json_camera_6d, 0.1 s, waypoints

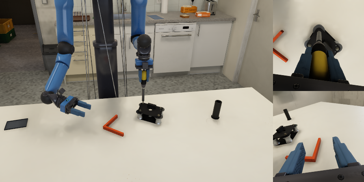R -267 102 1172, 94 30 -14, -27 48 -83, 60. L 42 -68 1301, 0 91 42, 99 -7 14, 30. Base. Camera 802, 1 -87 -49
{"right": {"position": [-0.267, 0.102, 1.172], "rotation": [0.186, -0.822, -0.538, -0.274, 0.482, -0.832], "gripper": 0.060}, "left": {"position": [0.042, -0.068, 1.301], "rotation": [-0.155, -0.412, 0.898, 0.988, -0.068, 0.140], "gripper": 0.030}, "base": [0.000, 0.000, 0.000]}

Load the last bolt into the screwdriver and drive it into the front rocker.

{"right": {"position": [-0.267, 0.102, 1.172], "rotation": [0.186, -0.822, -0.539, -0.274, 0.483, -0.832], "gripper": 0.060}, "left": {"position": [0.042, -0.066, 1.302], "rotation": [-0.157, -0.402, 0.902, 0.988, -0.068, 0.141], "gripper": 0.000}, "base": [0.000, 0.000, 0.000]}
